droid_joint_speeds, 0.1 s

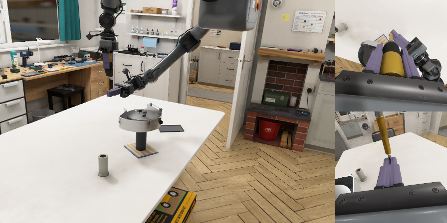R joints 42 18 -92 45 12 47 -127, 549 17 261, 26 96 -11, 97 -26 0, 2. L joints 94 4 -113 68 -70 12 -10, 550 26 406, 0 0 -100, 25 -97 0, 36. Torso joints 688. Base. Camera -238 1133 652, 36 -87 -33, -91 -40 6

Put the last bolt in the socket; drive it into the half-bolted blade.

[0.00, 0.00, 0.00, 0.00, 0.00, 0.00, 0.00, 1.00, -0.04, -0.01, -0.02, -0.05, 0.03, -0.01, -0.03, 0.71, 0.000, 0.000, 0.000, 0.00]
